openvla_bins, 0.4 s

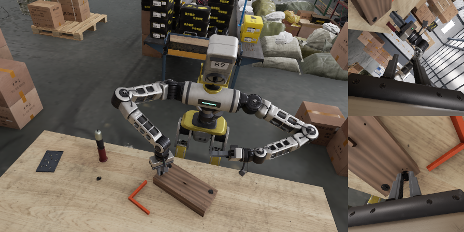R -67 287 1166, -7 76 65, -89 25 -39, 14. L 192 182 1088, -99 -2 10, -9 -30 -95, 34. Base. Camera 1077, 7 -76 -65

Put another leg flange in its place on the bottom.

128 135 137 125 132 128 27 128 128 128 128 128 128 79 128 128 128
